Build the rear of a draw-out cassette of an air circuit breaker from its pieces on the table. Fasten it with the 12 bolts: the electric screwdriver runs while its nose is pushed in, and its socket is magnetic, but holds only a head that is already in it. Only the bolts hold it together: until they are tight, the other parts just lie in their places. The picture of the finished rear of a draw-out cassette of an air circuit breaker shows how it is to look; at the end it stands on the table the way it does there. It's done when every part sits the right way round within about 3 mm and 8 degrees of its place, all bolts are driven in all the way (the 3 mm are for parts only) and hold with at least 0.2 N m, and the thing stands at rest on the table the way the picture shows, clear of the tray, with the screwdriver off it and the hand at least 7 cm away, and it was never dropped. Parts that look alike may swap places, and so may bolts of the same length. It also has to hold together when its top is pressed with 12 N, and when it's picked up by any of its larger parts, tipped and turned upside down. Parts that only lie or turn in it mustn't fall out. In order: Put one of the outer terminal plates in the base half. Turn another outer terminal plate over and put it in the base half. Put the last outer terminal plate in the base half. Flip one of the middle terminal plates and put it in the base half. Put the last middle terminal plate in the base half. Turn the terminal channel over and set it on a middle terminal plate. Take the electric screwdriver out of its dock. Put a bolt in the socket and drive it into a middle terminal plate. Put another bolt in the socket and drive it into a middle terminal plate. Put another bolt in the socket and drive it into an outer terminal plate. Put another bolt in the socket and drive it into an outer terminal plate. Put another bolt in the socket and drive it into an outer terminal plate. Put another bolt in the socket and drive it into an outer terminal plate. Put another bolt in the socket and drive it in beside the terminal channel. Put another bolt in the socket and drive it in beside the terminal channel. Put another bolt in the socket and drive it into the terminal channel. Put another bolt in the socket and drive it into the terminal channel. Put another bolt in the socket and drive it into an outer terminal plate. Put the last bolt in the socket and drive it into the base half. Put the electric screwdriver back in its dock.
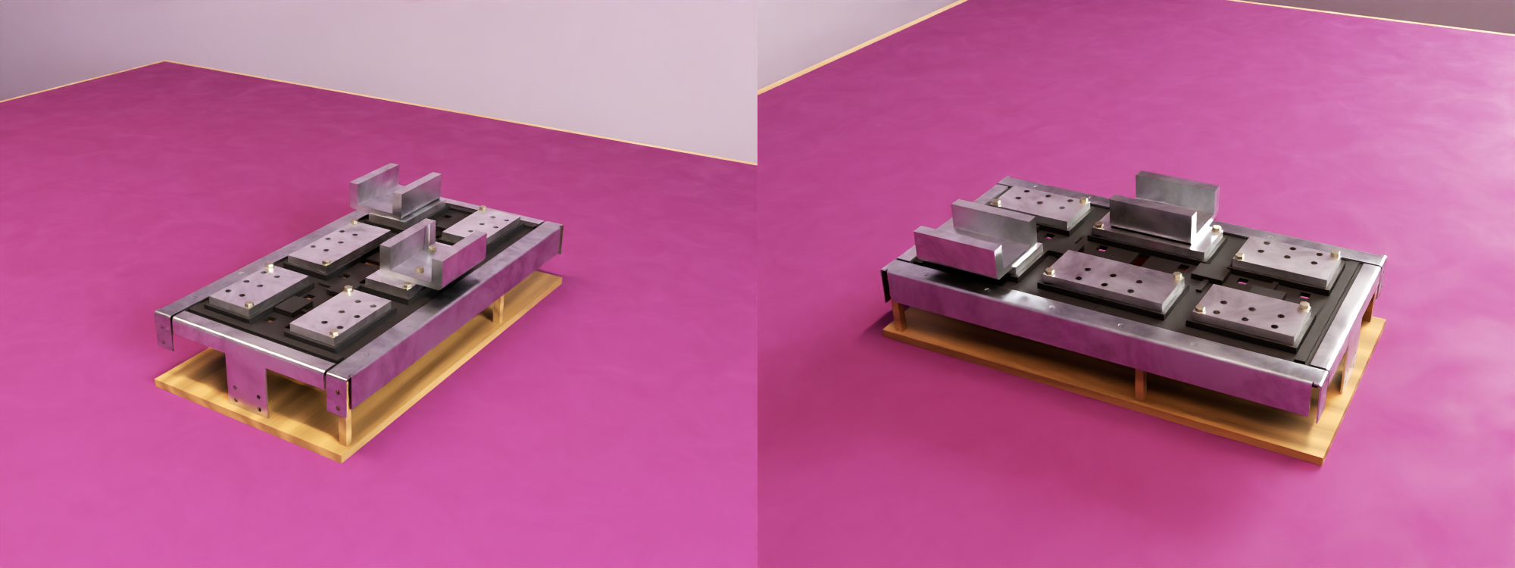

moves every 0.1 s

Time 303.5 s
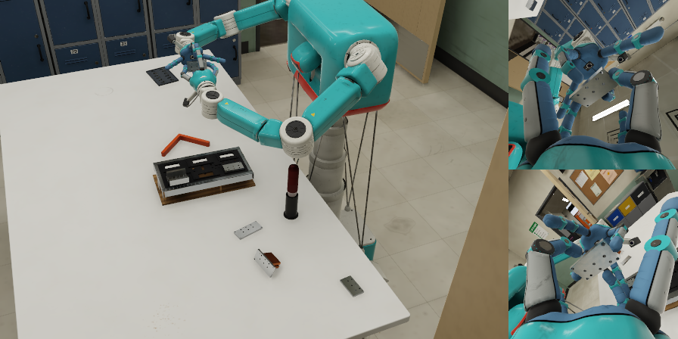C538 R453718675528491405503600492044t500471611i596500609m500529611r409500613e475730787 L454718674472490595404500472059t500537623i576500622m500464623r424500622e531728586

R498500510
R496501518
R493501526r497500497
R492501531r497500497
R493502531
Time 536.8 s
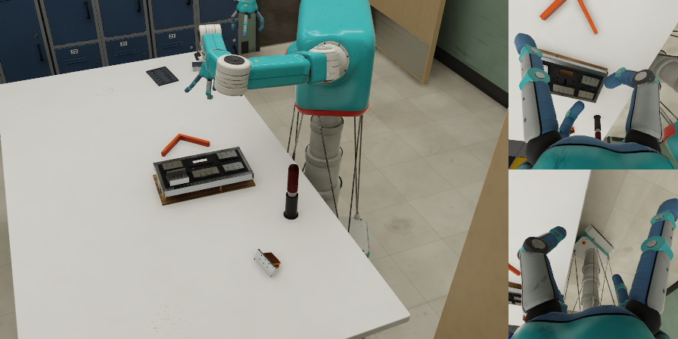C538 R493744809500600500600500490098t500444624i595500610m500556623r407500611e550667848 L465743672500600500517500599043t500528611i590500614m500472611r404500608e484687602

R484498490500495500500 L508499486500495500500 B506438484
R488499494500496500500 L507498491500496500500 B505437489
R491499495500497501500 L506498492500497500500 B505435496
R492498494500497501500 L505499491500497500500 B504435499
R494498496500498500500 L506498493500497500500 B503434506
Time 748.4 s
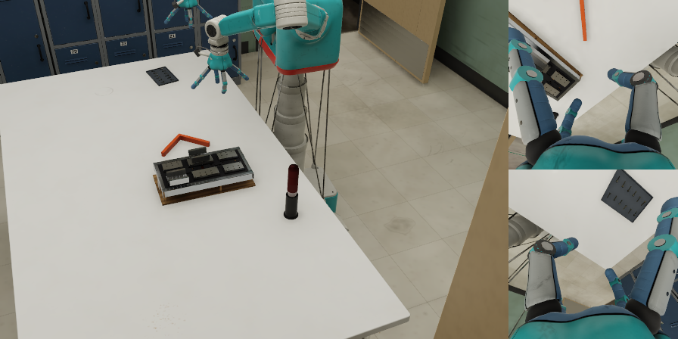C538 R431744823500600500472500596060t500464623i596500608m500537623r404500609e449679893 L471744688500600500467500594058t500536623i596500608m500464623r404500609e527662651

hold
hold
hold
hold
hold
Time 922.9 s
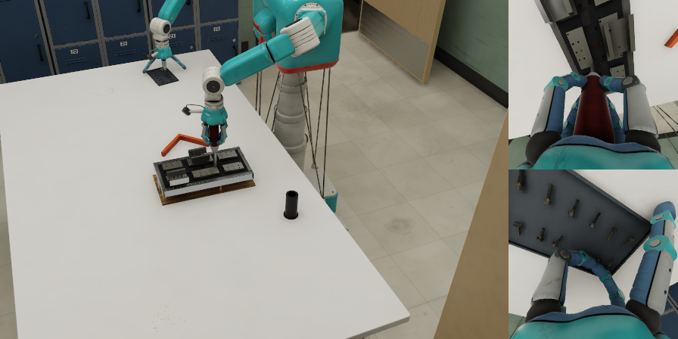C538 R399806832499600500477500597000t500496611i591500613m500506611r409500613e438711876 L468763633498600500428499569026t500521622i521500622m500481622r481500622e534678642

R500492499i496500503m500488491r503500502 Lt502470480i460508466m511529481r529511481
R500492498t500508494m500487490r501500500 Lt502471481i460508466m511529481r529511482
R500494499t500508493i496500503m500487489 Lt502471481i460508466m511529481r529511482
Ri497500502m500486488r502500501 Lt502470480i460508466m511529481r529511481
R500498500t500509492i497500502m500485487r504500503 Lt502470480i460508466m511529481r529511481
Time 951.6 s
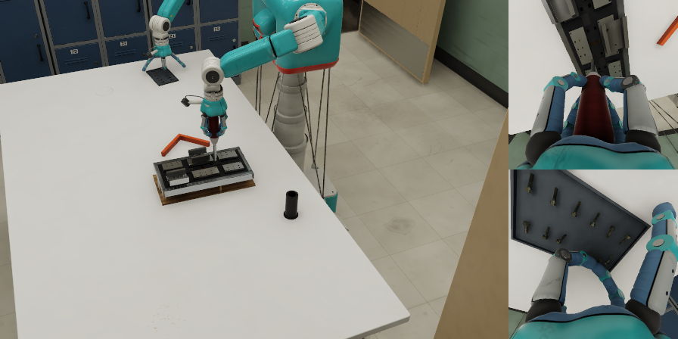C538 R399803831499600500477500597000t500496610i590500613m500505611r410500613e438709877 L469754633499600500428499569026t500521622i521500622m500481622r481500622e537675643

R501490501i500500501r501500501 Lt502470480i460508466m511529481r529511481
R501491501i499500501r502500501 Lt502470480i460508466m511529481r529511481
R500494500i497500502 Lt502470480i460508466m511529481r529511481
Ri495500504 Lt502470480i460508466m511529481r529511481
Ri495500503r504500503 Lt502470480i460508466m511529481r529511481
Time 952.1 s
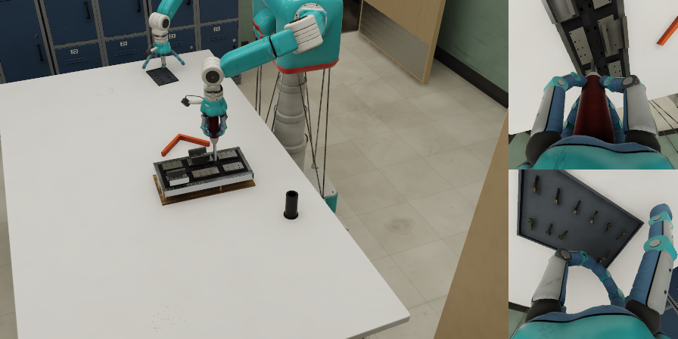C538 R399801832500600500478500597000t500496610i588500615m500505611r412500615e439707878 L469754633499600500428499569026t500521622i521500622m500481622r481500622e537675643

Ri495500503r505500503 Lt502470480i460508466m511529481r529511481
Rr506500504 Lt502470480i460508466m511529481r529511481
Ri497500502 Lt502470480i460508466m511529481r529511481
Rm500494495 Lt502470480i460508466m511529481r529511481
Lt502470480i460508466m511529481r529511481
Lt502470480i460508466m511529481r529511481
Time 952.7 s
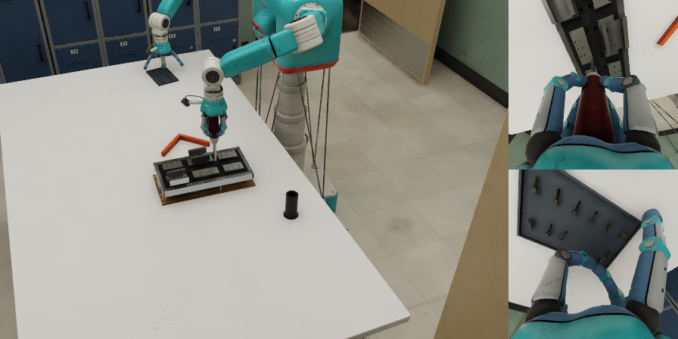C538 R399801832500600500478500597000t500496610i582500619m500505611r418500619e439707878 L469754633499600500428499569026t500521622i521500622m500481622r481500622e537675643

Rr499500499 Lt502470480i460508466m511529481r529511481
Ri501500499 Lt502470480i460508466m511529481r529511481
R502497499 L501495500t502470480i460508466m511529481r529511481
R504494497499499500500 L501492500t502470480i460508466m511529481r529511481
R507490492497496500500m500495495 L500487502t502470480i460508466m511529481r529511481
R510487487494493501500i501500500 L499483506501500500500t502470480i460508466m511529481r529511481
R513483483492491501500r499500500 L498482514504500500500t502470480i460508466m511529481r529511481
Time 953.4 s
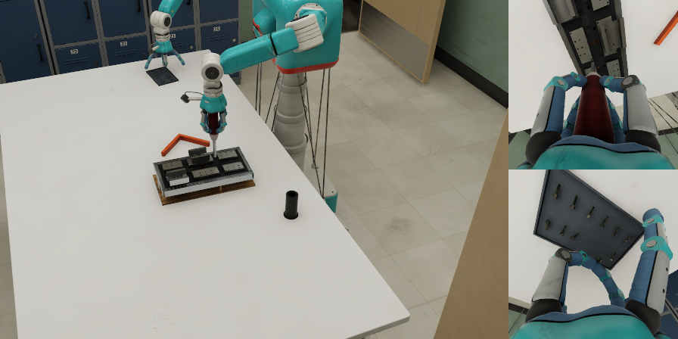C538 R401798828499600495472504596000t500496610i583500618m500506611r417500618e439706879 L468750634499600501428499569026t500521622i521500622m500481622r481500622e537674643

R515480480491490501500 L497484523506500499500t502470480i460508466m511529481r529511481
R516480478491489501500 L495488533508500498500t502470480i460508466m511529481r529511481
R517481477491489502500 L492493542510500499500t502470480i460508466m511529481r529511481
R517482476490489502500r500500499 L490496546512500499500t502470480i460508466m511529481r529511481e487498503
R517483476490489502500r499500499 L490497545512500498500t502470480i460508466m511529481r529511481
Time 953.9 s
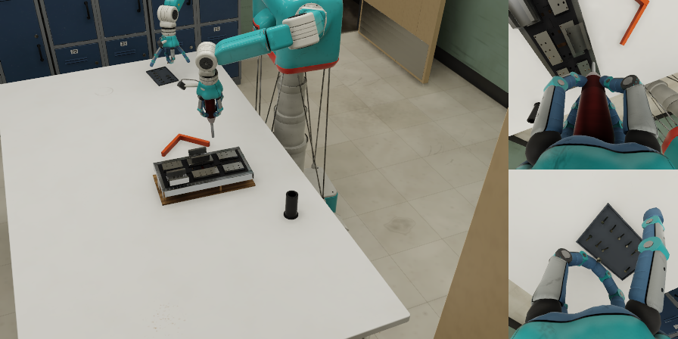C538 R409788815499598478453519586000t500497610i584500618m500506611r416500618e441702883 L465746653501598518428489568026t500521622i521500622m500481622r481500622e534673644

R516485476490489503500r500500499 L490496545512500498500t502470480i460508466m511529481r529511481
R516486476490489504500 L490497545512500498500t502470480i460508466m511529481r529511481
R517486476490489504500 L490497545512500499500t502470480i460508466m511529481r529511481
R518487476490489504500e500499500 L491497545512500499500t502470480i460508466m511529481r529511481e483502505
R519489476490489505500i500500499 L491497545512499498500t502470480i460508466m511529481r529511481
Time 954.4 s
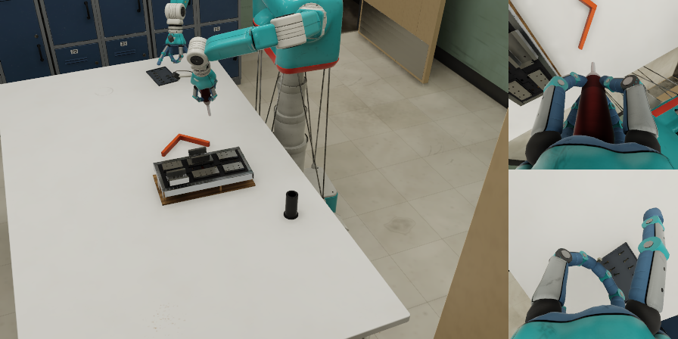C538 R418781801498592460435529570000t500497610i584500618m500506611r416500617e441702884 L459746678505592539427477564026t500521622i521500622m500481622r481500622e525674646

R518490475490489505500r500500501 L490497546512499498500t502470480i460508466m511529481r529511481
R517490475490490505500 L490497545513500499500t502470480i460508466m511529481r529511481
R517492476490490506500i501500500 L490497545513500499500t502470480i460508466m511529481r529511481e480506507
R517493477490490507500 L491496544512500498500t502470480i460508466m511529481r529511481
R517493477490490507500 L491496545511500498500t502470480i460508466m511529481r529511481
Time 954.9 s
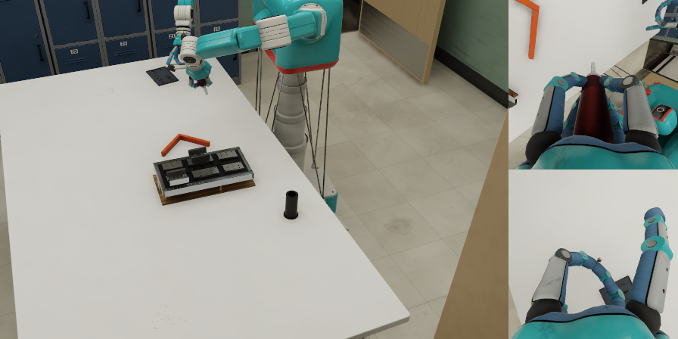C538 R427777787498583444419532549000t500497610i584500617m500506611r416500618e440704883 L453745703508580559426465557026t500521622i521500622m500481622r481500622e514677650

R517494476490491507500 L492499543511500499500t502470480i460508466m511529481r529511481
R518496476490491507500 L493501539510500499500t502470480i460508466m511529481r529511481
R518496477490491508500 L496502531508500499500t502470480i460508466m511529481r529511481
R519496477490491508500 L499502524505500499500t502470480i460508466m511529481r529511481
R519497476490492508500 L500502516503499500500t502470480i460508466m511529481r529511481
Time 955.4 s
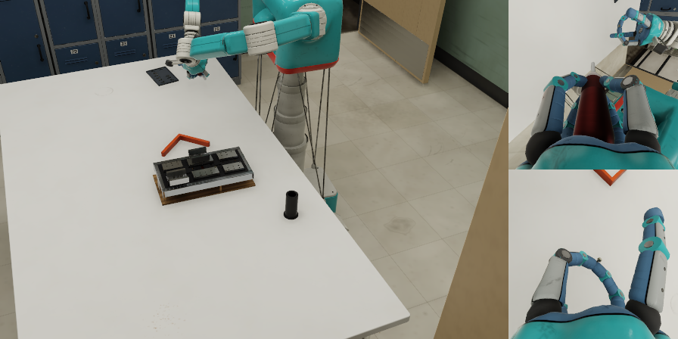C538 R436775773498570429408527529000t500497610i584500618m500506611r416500618e440712879 L450747723510570571425459551026t500521622i521500622m500481622r481500622e505684654

R518497476490492509500 L501502508t502470480i460508466m511529481r529511481
R517497477490493509500 L501500503t502470480i460508466m511529481r529511481
R518496476490493510500 Lt502470480i460508466m511529481r529511481
R518497476490493510500 Lt502470480i460508466m511529481r529511481
R517498476490494510500e506527488 Lt502470480i460508466m511529481r529511481
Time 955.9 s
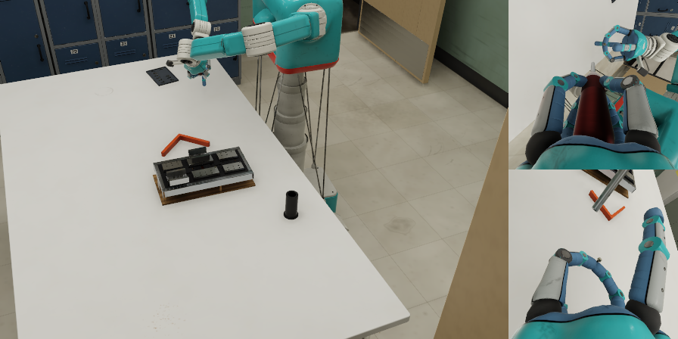C538 R446774760498556417402513511000t500497610i584500618m500506611r416500618e442727874 L450748725510569572424458550026t500521622i521500622m500481622r481500622e504685654

R515499478491495509500 Lt502470480i460508466m511529481r529511481
R514499481492495508500 Lt502470480i460508466m511529481r529511481
R511499485493496506500e510524493 Lt502470480i460508466m511529481r529511481
R508499490496498504500 Lt502470480i460508466m511529481r529511481
R504498495498499503500 Lt502470480i460508466m511529481r529511481
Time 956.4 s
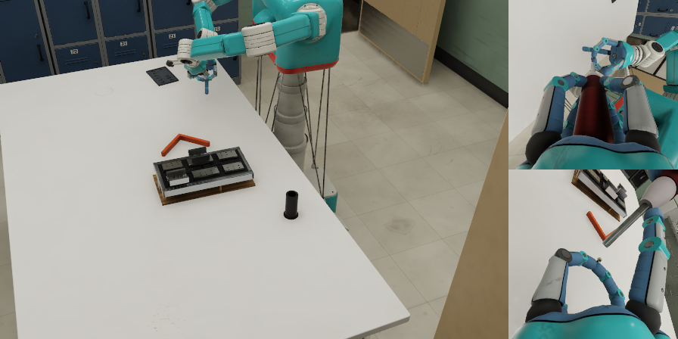C538 R452774750498544410400501502000t500497610i584500618m500506611r416500618e446739869 L450748725510569572424458550026t500521622i521500622m500481622r481500622e504685654

Lt502470480i460508466m511529481r529511481
R501498500 Lt502470480i460508466m511529481r529511481
Lt502470480i460508466m511529481r529511481
Lt502470480i460508466m511529481r529511481
Lt502470480i460508466m511529481r529511481
Lt502470480i460508466m511529481r529511481
Lt502470480i460508466m511529481r529511481
Lt502470480i460508466m511529481r529511481
Lt502470480i460508466m511529481r529511481
Lt502470480i460508466m511529481r529511481
Lt502470480i460508466m511529481r529511481
Lt502470480i460508466m511529481r529511481
Lt502470480i460508466m511529481r529511481
Lt502470480i460508466m511529481r529511481
Lt502470480i460508466m511529481r529511481
Lt502470480i460508466m511529481r529511481
Lt502470480i460508466m511529481r529511481
Lt502470480i460508466m511529481r529511481
Lt502470480i460508466m511529481r529511481
Lt502470480i460508466m511529481r529511481
Lt502470480i460508466m511529481r529511481
Lt502470480i460508466m511529481r529511481
Lt502470480i460508466m511529481r529511481
Lt502470480i460508466m511529481r529511481
Lt502470480i460508466m511529481r529511481
Lt502470480i460508466m511529481r529511481
Lt502470480i460508466m511529481r529511481
Lt502470480i460508466m511529481r529511481
Lt502470480i460508466m511529481r529511481
Lt502470480i460508466m511529481r529511481
Lt502470480i460508466m511529481r529511481
Lt502470480i460508466m511529481r529511481
Lt502470480i460508466m511529481r529511481
Lt502470480i460508466m511529481r529511481
Lt502470480i460508466m511529481r529511481
Lt502470480i460508466m511529481r529511481
Lt502470480i460508466m511529481r529511481
Lt502470480i460508466m511529481r529511481
Lt502470480i460508466m511529481r529511481
Lt502470480i460508466m511529481r529511481
Lt502470480i460508466m511529481r529511481
Lt502470480i460508466m511529481r529511481
Lt502470480i460508466m511529481r529511481
Lt502470480i460508466m511529481r529511481
Lt502470480i460508466m511529481r529511481
Lt502470480i460508466m511529481r529511481
Lt502470480i460508466m511529481r529511481
Lt502470480i460508466m511529481r529511481
Lt502470480i460508466m511529481r529511481
Lt502470480i460508466m511529481r529511481
Lt502470480i460508466m511529481r529511481
Lt502470480i460508466m511529481r529511481
Lt502470480i460508466m511529481r529511481
Lt502470480i460508466m511529481r529511481
Lt502470480i460508466m511529481r529511481
Lt502470480i460508466m511529481r529511481
Lt502470480i460508466m511529481r529511481
Lt502470480i460508466m511529481r529511481
Lt502470480i460508466m511529481r529511481
Lt502470480i460508466m511529481r529511481
Lt502470480i460508466m511529481r529511481
Lt502470480i460508466m511529481r529511481
Lt502470480i460508466m511529481r529511481
Lt502470480i460508466m511529481r529511481
Lt502470480i460508466m511529481r529511481
Lt502470480i460508466m511529481r529511481
Lt502470480i460508466m511529481r529511481
Lt502470480i460508466m511529481r529511481
Lt502470480i460508466m511529481r529511481
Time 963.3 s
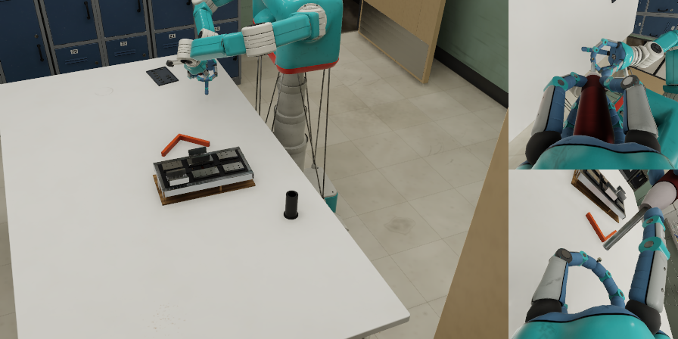C538 R452774749498544410400500502000t500497610i584500618m500506611r416500618e446740869 L450748725510569572424458550026t500521622i521500622m500481622r481500622e504685654

Lt502470480i460508466m511529481r529511481
Lt502470480i460508466m511529481r529511481
Lt502470480i460508466m511529481r529511481
Lt502470480i460508466m511529481r529511481
Lt502470480i460508466m511529481r529511481
Lt502470480i460508466m511529481r529511481
Lt502470480i460508466m511529481r529511481
Lt502470480i460508466m511529481r529511481
Lt502470480i460508466m511529481r529511481
Lt502470480i460508466m511529481r529511481
Lt502470480i460508466m511529481r529511481
Lt502470480i460508466m511529481r529511481
Lt502470480i460508466m511529481r529511481
Lt502470480i460508466m511529481r529511481
Rt500500501m500495496 Lt502470480i460508466m511529481r529511481
R502497499i501500499m500496497r499500499e502503500 Lt502470480i460508466m511529481r529511481
R503496498500499499500i502500498m500497497r498500498e502504499 Lt502470480i460508466m511529481r529511481
R503495497i503500498m500497498r496500497 Lt502470480i460508466m511529481r529511481
R503494497i504500497r496500497e501503498 Lt502470480i460508466m511529481r529511481
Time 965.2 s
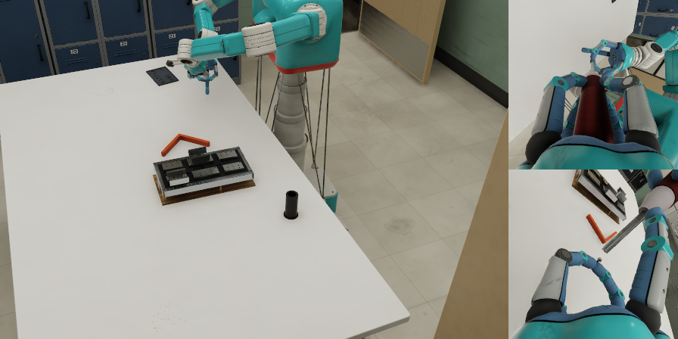C538 R453773748499544410400501501000t500496611i585500617m500506611r415500617e447741868 L450748725510569572424458550026t500521622i521500622m500481622r481500622e504685654

R503494497500500499500t500499500i504500497m500498498r496500497 Lt502470480i460508466m511529481r529511481
R503494498500499499500i504500498r496500498 Lt502470480i460508466m511529481r529511481
R502494498i503500498r497500498 Lt502470480i460508466m511529481r529511481
Ri502500499r498500499 Lt502470480i460508466m511529481r529511481
Ri501500499r498500498 Lt502470480i460508466m511529481r529511481
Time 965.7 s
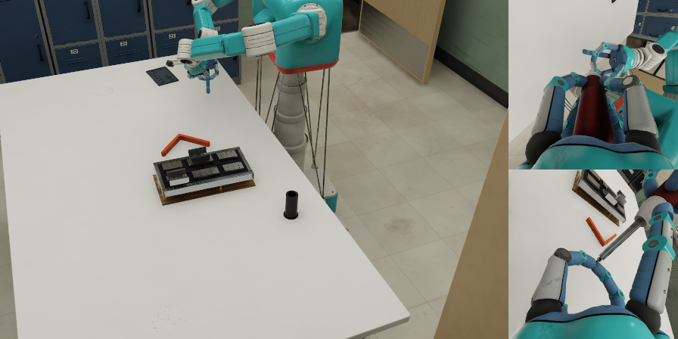C538 R453771747501544410400502500000t500495611i591500613m500506611r410500614e446740867 L450748725510569572424458550026t500521622i521500622m500481622r481500622e504685654

R501497500 Lt502470480i460508466m511529481r529511481
R501498499i501500499 Lt502470480i460508466m511529481r529511481
Rm500499499r496500497 Lt502470480i460508466m511529481r529511481
R501498499 Lt502470480i460508466m511529481r529511481
Lt502470480i460508466m511529481r529511481
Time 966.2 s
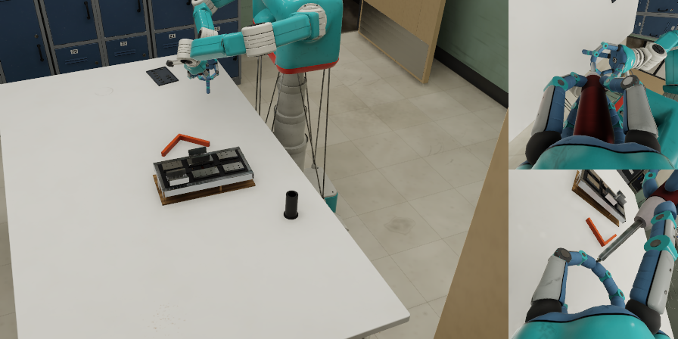C538 R453771747501544410400502500000t500495611i592500612m500506611r408500613e446741867 L450748725510569572424458550026t500521622i521500622m500481622r481500622e504685654

R501498500501500499500 Lt502470480i460508466m511529481r529511481
R501498500503501499500 Lt502470480i460508466m511529481r529511481
R501498500504501499500 Lt502470480i460508466m511529481r529511481
R501498499504500499500 Lt502470480i460508466m511529481r529511481
R501498500504500499500 Lt502470480i460508466m511529481r529511481
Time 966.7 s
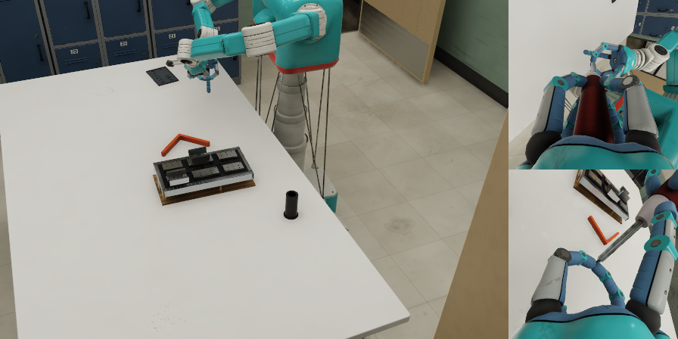C538 R453771746501548412400504501000t500495611i592500612m500506611r406500611e444739865 L450748725510569572424458550026t500521622i521500622m500481622r481500622e504685654

R501498500505501499500 Lt502470480i460508466m511529481r529511481
R501497500505501499500 Lt502470480i460508466m511529481r529511481
R501497500505500499500 Lt502470480i460508466m511529481r529511481
R501498501504500499500 Lt502470480i460508466m511529481r529511481
R501498501503500499500 Lt502470480i460508466m511529481r529511481
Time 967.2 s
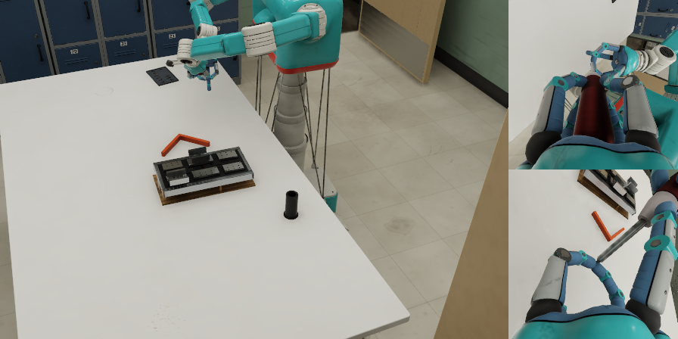C538 R453771747501555417400506502000t500495611i592500612m500506611r406500611e442735862 L450748725510569572424458550026t500521622i521500622m500481622r481500622e504685654

R501497500503500499500 Lt502470480i460508466m511529481r529511481
R501496500 Lt502470480i460508466m511529481r529511481
R501497501501500500500 Lt502470480i460508466m511529481r529511481
R501497501501500500500 Lt502470480i460508466m511529481r529511481
R501497501 Lt502470480i460508466m511529481r529511481
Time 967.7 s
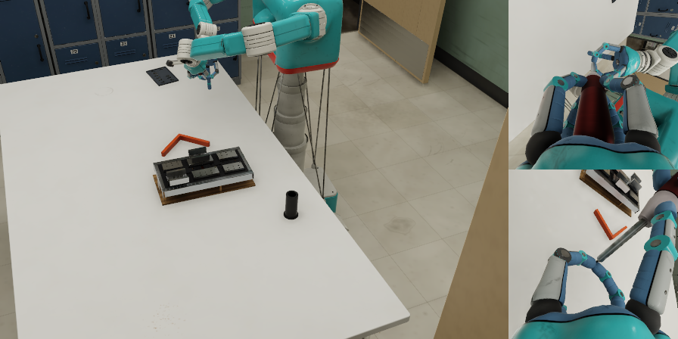C538 R454771747502558419400507503000t500495611i592500612m500506611r406500611e441733861 L450748725510569572424458550026t500521622i521500622m500481622r481500622e504685654

Lt502470480i460508466m511529481r529511481
Lt502470480i460508466m511529481r529511481
R500498499m500498499 Lt502470480i460508466m511529481r529511481
R500499499 Lt502470480i460508466m511529481r529511481
R501499499 Lt502470480i460508466m511529481r529511481
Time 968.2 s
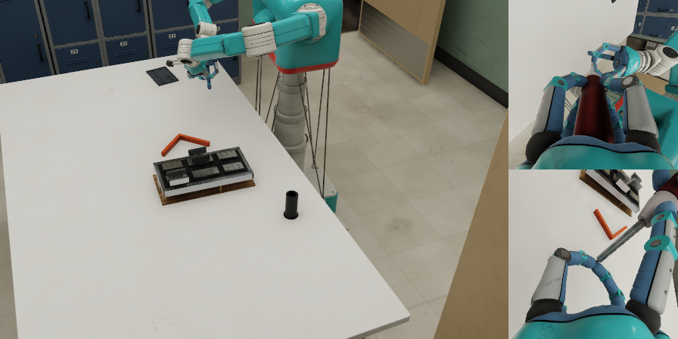C538 R453771747502558419400507503000t500495611i592500612m500506611r406500611e441733861 L450748725510569572424458550026t500521622i521500622m500481622r481500622e504685654

Rt500501500 Lt502470480i460508466m511529481r529511481
R501498500 Lt502470480i460508466m511529481r529511481
R501497500 Lt502470480i460508466m511529481r529511481
R501497501 Lt502470480i460508466m511529481r529511481
Lt502470480i460508466m511529481r529511481
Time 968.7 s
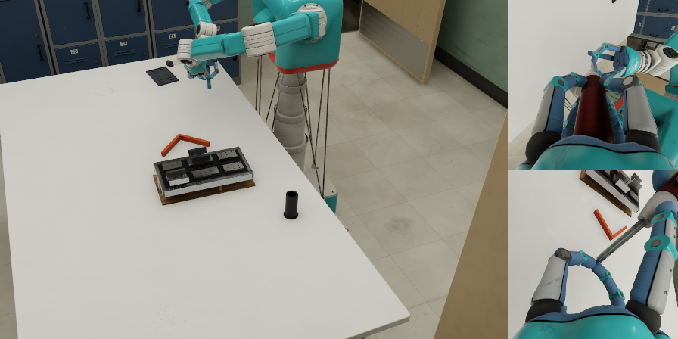C538 R453770747502558419400507503000t500496611i592500612m500506611r406500611e441733861 L450748725510569572424458550026t500521622i521500622m500481622r481500622e504685654

R501498501 Lt502470480i460508466m511529481r529511481
R502499502499500500500 L501498500t502470480i460508466m511529481r529511481
Lt502470480i460508466m511529481r529511481
R501500502 Lt502470480i460508466m511529481r529511481
R501500502499500501500 Lt502470480i460508466m511529481r529511481
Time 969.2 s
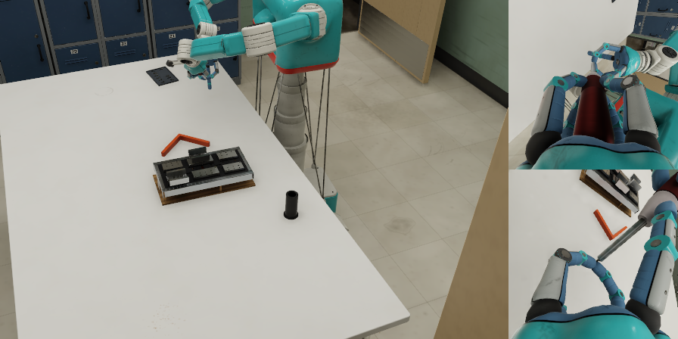C538 R454771747502557418400507503000t500496611i592500612m500506612r406500611e441733862 L450748725510569572424458550026t500521622i521500622m500481622r481500622e504685654

R501501503 Lt502470480i460508466m511529481r529511481
R502501504 Lt502470480i460508466m511529481r529511481
R502502505 Lt502470480i460508466m511529481r529511481
R502502505 Lt502470480i460508466m511529481r529511481
R502502504 Lt502470480i460508466m511529481r529511481
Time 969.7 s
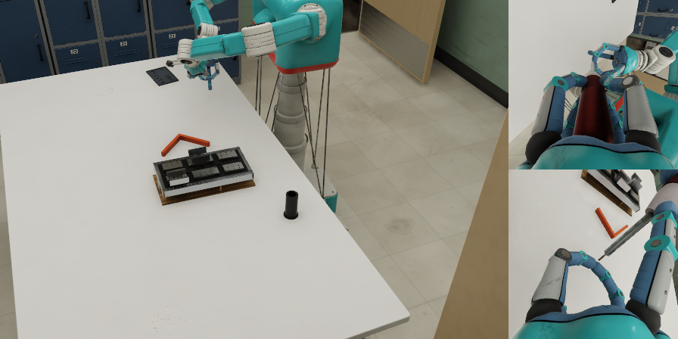C538 R454773749502557418400506502000t500496611i592500612m500505611r406500611e442735864 L450748725510569572424458550026t500521622i521500622m500481622r481500622e504685654

Lt502470480i460508466m511529481r529511481
Lt502470480i460508466m511529481r529511481
Lt502470480i460508466m511529481r529511481
Lt502470480i460508466m511529481r529511481
Lt502470480i460508466m511529481r529511481
Lt502470480i460508466m511529481r529511481
Lt502470480i460508466m511529481r529511481
Lt502470480i460508466m511529481r529511481
Lt502470480i460508466m511529481r529511481
Lt502470480i460508466m511529481r529511481
Lt502470480i460508466m511529481r529511481
Lt502470480i460508466m511529481r529511481
Lt502470480i460508466m511529481r529511481
Lt502470480i460508466m511529481r529511481
Lt502470480i460508466m511529481r529511481
Lt502470480i460508466m511529481r529511481
Lt502470480i460508466m511529481r529511481
Lt502470480i460508466m511529481r529511481
Lt502470480i460508466m511529481r529511481
Lt502470480i460508466m511529481r529511481
Lt502470480i460508466m511529481r529511481
